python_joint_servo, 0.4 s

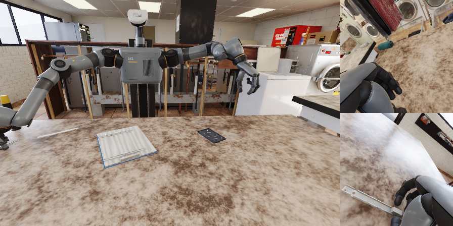R joints 56 68 -99 50 79 -67 124, 491 -702 759, 0 0 -100, -47 -88 0, 10, tips 18 28 107, 26 65 109, 6 44 75, -13 40 66. L joints 64 101 -64 106 70 -66 66, 588 500 1064, 0 0 -100, -80 -60 0, 25, tips 17 -26 123, 25 -68 125, 6 -68 125, -13 -40 66. Torso joints 624. Base. Camera 1264 21 1245, -91 15 -38, 15 99 2
right.servo_j([0.975, 1.180, -1.724, 0.870, 1.374, -1.171, 2.161])
right.gripper.move(0.010)
right.move_thumb(0.018, 0.028, 0.107)
right.move_index(0.026, 0.065, 0.109)
right.move_middle(0.006, 0.044, 0.075)
right.move_ring(-0.013, 0.040, 0.066)
left.servo_j([1.121, 1.767, -1.124, 1.849, 1.223, -1.160, 1.157])
left.gripper.move(0.025)
left.move_thumb(0.017, -0.026, 0.123)
left.move_index(0.025, -0.068, 0.125)
left.move_middle(0.006, -0.068, 0.125)
left.move_ring(-0.013, -0.040, 0.066)
torso.move(0.624)
base.move(0.000, 0.000, 0.000)

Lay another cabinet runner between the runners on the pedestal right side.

right.servo_j([0.974, 1.177, -1.724, 0.865, 1.376, -1.170, 2.159])
right.gripper.move(0.001)
right.move_thumb(0.018, 0.033, 0.107)
right.move_index(0.025, 0.057, 0.109)
left.servo_j([1.121, 1.766, -1.124, 1.848, 1.222, -1.161, 1.157])
left.gripper.move(0.026)
left.move_index(0.026, -0.068, 0.125)
base.move(0.000, 0.000, 0.001)
